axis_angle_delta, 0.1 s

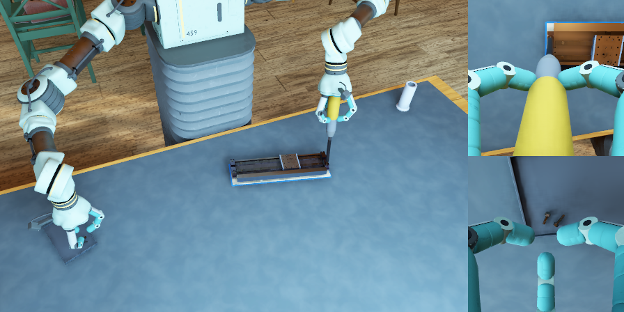R 521 -502 40, 0 0 -100, -95 30 0, 25, tips 0 -21 132, 18 10 132, -18 10 132. L 488 265 178, 29 -4 -96, 25 -96 12, 24, tips 0 21 132, 16 -9 132, -18 -10 132. Base. Camera 1218 -331 986, -63 24 -73, 36 93 0

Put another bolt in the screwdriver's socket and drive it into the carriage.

right position: 0.0 0.0 0.0; gripper: 2.5; thumb: 0.0 0.0 0.0; index: 0.0 0.0 0.0; middle: 0.0 0.0 0.0
left position: 0.1 0.2 0.0; rotation: 0.20 -0.65 0.73 0.1; gripper: 1.0; thumb: 0.1 -1.5 -1.0; index: -1.9 1.3 -1.9; middle: 1.5 0.8 -1.0
base: 0.0 0.0 0.0
